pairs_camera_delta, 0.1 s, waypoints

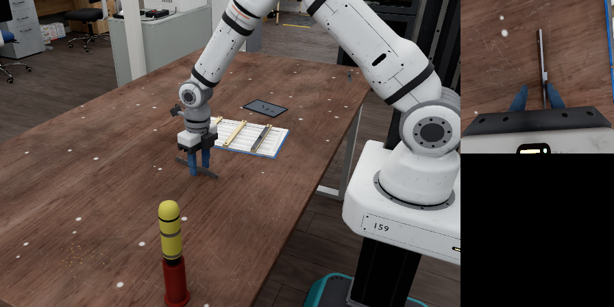R -86 38 1076, 0 86 51, 62 -40 68, 40. Base. Camera 603, 0 -86 -51

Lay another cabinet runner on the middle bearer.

position x=-10 y=+8 z=-9 rotation rx=+0.0 ry=+0.0 rz=+0.1 | base forward=+0 left=+0 turn_left=+0.0
